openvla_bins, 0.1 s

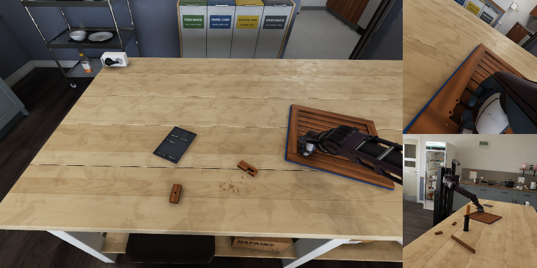R 353 56 679, -12 63 77, 35 -70 63, 2, tips 15 28 91, 15 50 92, 5 36 62, -8 34 55, -18 33 50. Base. Head 16 47. Camera 1303, 0 -68 -73

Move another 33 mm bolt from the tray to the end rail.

128 124 125 128 128 128 20 129 127 128 129 130 128 128 128 128 128 128 128 128 128 128 128 128 128 128 128
